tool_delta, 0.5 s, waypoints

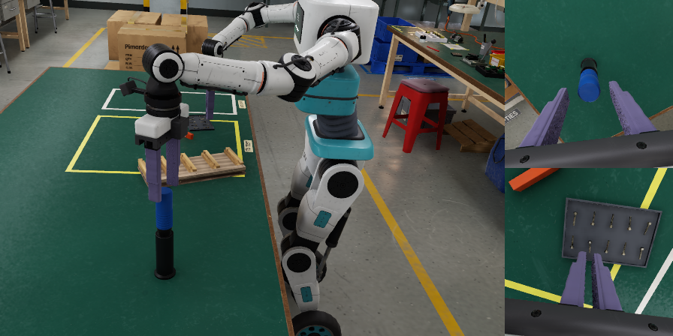R -116 680 1735, -1 100 0, -28 0 96, 10. L -145 499 854, 0 100 0, 34 0 94, 62. Base. Camera 724, 3 46 89, 100 -7 0

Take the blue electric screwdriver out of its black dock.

R506500530500500500501 L498500581 B500500500
